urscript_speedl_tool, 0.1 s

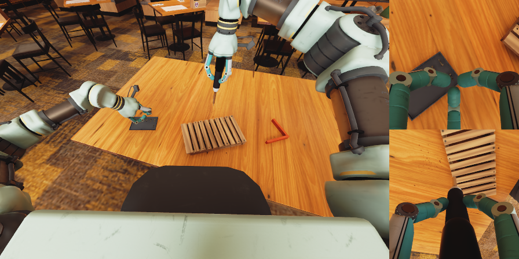R 91 295 471, -3 100 -2, -51 -3 -86, 22, tips 0 -17 146, 20 11 146, -16 8 147. L -242 492 450, 41 83 38, 91 -38 -17, 12, tips 0 14 132, 12 -7 133, -12 -7 133. Base. Camera 598, 0 81 58, 100 0 0

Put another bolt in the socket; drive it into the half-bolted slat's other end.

speedl(in_tool([0.031, -0.055, 0.145, 0.00, 0.00, 0.00]), a=5) # right
rq_move(243) # right
set_thumb([0.000, 0.000, 0.000]) # right
set_index([0.000, 0.000, 0.000]) # right
set_middle([0.000, 0.000, 0.000]) # right
speedl(in_tool([0.036, -0.081, 0.051, 0.55, -0.05, -1.33]), a=5) # left
rq_move(234) # left
set_thumb([0.000, 0.000, 0.000]) # left
set_index([0.000, 0.000, 0.000]) # left
set_middle([0.000, 0.000, 0.000]) # left
set_base([0.000, 0.000, 0.00])
